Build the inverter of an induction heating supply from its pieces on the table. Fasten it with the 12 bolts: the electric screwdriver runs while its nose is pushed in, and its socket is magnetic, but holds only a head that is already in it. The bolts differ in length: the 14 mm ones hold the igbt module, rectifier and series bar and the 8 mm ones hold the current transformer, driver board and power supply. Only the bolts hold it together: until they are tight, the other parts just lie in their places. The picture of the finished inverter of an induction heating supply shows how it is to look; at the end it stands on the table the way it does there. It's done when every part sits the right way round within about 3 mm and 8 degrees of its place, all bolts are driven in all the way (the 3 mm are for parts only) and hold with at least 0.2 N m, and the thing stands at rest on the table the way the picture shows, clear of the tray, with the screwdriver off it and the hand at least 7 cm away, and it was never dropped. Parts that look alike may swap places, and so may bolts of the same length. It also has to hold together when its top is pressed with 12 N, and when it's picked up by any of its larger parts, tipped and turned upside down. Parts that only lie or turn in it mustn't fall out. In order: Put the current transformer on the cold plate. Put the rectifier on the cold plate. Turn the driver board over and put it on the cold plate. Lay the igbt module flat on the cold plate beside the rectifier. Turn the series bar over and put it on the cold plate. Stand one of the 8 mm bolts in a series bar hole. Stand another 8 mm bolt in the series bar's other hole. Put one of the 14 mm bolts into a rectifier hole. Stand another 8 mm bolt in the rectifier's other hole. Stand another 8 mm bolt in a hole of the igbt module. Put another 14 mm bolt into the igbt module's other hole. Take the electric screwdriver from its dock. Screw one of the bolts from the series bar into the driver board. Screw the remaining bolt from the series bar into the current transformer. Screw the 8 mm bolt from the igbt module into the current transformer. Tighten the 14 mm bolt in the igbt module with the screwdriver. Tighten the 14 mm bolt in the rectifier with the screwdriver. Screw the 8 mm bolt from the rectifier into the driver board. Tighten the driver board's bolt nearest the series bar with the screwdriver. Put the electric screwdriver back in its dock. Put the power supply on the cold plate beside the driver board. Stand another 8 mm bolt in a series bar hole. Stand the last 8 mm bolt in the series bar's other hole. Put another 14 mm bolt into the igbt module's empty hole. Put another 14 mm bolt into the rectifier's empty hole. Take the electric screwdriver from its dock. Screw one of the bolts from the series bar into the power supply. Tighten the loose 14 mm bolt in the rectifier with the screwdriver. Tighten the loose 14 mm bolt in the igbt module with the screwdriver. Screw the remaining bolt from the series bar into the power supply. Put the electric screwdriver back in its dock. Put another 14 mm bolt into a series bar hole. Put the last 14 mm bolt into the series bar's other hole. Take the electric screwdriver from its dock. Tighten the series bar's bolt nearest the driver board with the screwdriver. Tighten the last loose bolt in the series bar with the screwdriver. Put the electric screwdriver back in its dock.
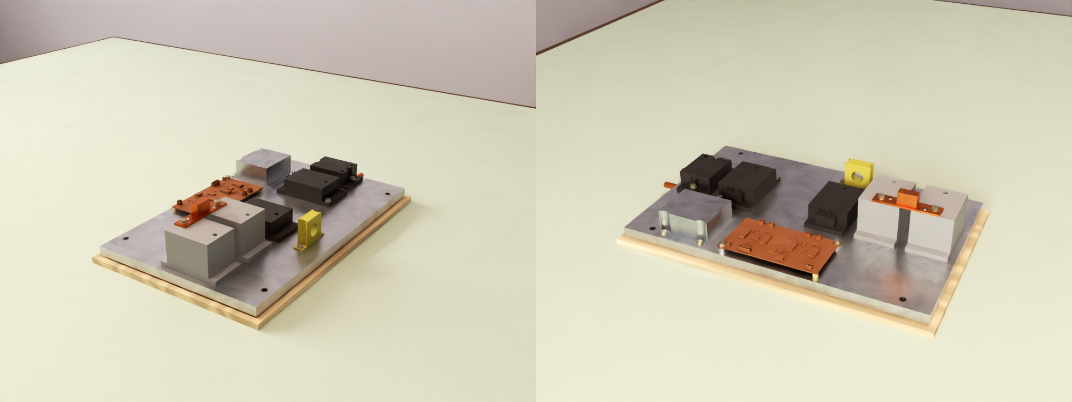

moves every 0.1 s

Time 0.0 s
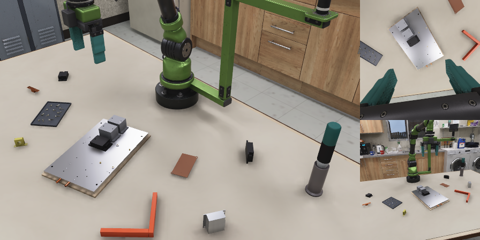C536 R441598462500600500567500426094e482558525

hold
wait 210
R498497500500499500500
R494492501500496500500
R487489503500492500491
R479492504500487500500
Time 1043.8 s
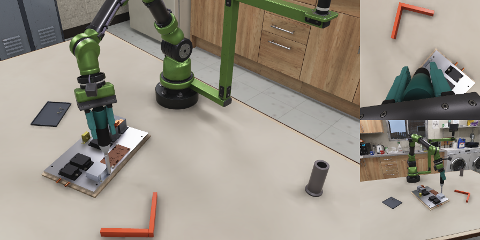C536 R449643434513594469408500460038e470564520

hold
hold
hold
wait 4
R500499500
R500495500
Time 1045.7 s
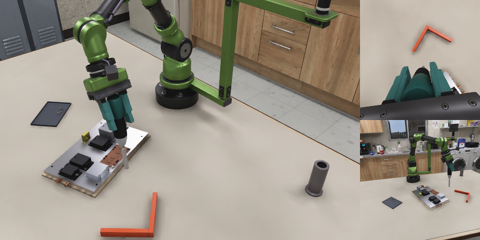C536 R466627423527592472424502435038e471565515

R548490477498486497500
R550492479498488498500e504508483
R551492480498490498500
R552493483499491498500
R553493485499492498500
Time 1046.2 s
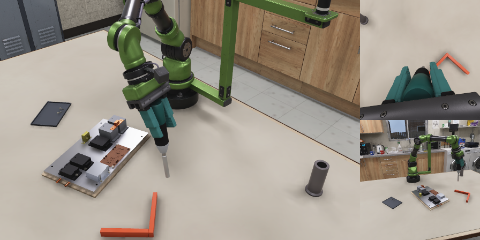C536 R494623413536590476440503420038e474570505

R553494487499494499500
R554495490499495499500
R555495493499495499500
R555495495499495499500
R554496498499495499500
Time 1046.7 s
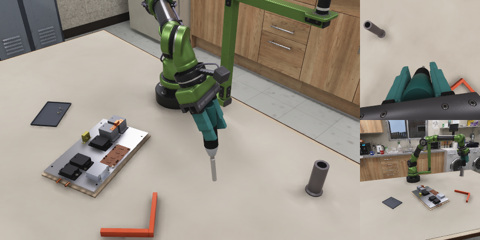C536 R523621408540589479448503415038e485573498

R554496501499496499500
R554496503499497499500
R555496505499497499500
R554496508499497499500
R554496510500497499500
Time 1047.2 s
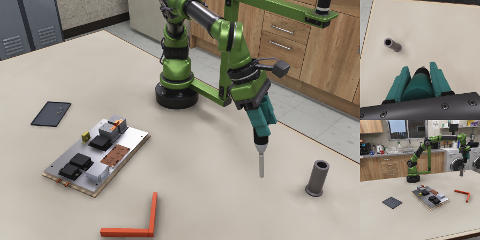C536 R553620411543588480453502412038e497574494

R554497512500498499500
R553498513500498499500e522505497
R552498515
R551497517e520507496
R548498518499499500500e516509495
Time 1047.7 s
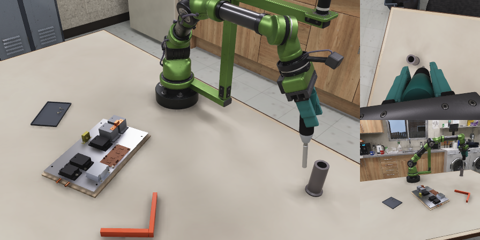C536 R581619419544588481455503411038e509577492

R541498516e513510494
R530500513
R517502508e504505496
R507501504
hold
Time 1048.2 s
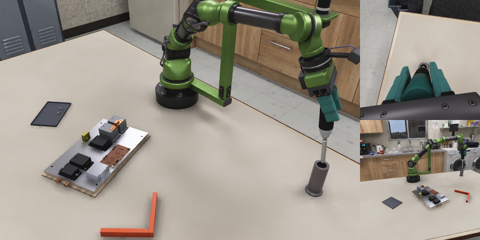C536 R593620424544588481456502410038e514581490

hold
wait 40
R501506499501500501500
R504517499501500502500e503509493
R506526499501500504500e504514489
R507528498501500505500e506518488
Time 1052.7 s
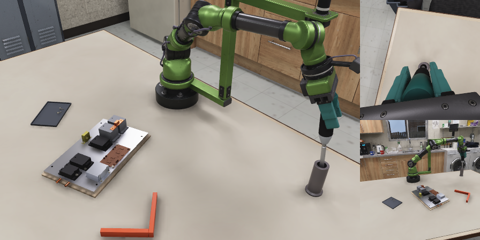C536 R594626423541589482456502410038e515584488

R507527499502500504500
R506525499502500504500e508515492
R505522499501500504500
R504519499501500503500e506514493
R503516499500500503500
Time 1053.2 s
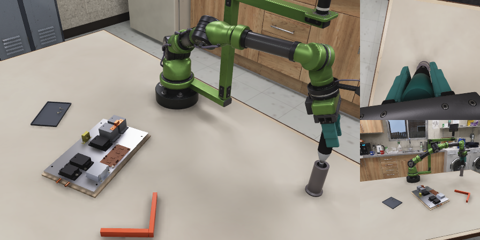C536 R597640423534593484456501410038e519593483

R503515499501500503500
R503512500e505512496
R502510499500500502500
R501507499500500501500e501509496
hold
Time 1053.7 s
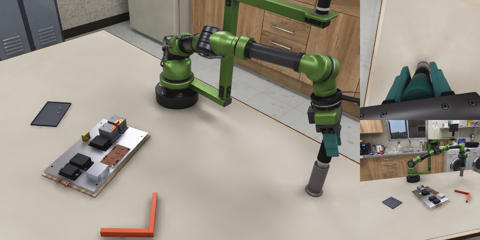C536 R598646422530594485456499410038e522598481

hold
hold
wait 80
R501501500500500500518
hold
hold
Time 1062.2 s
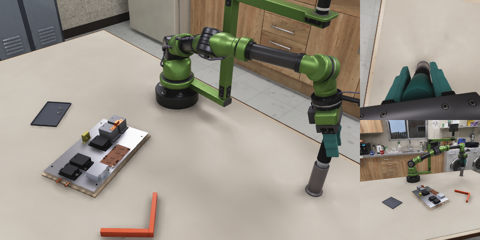C536 R599646422530594485456499410046e522599481

hold
R498498500
R493493503
R489487505
R486484506
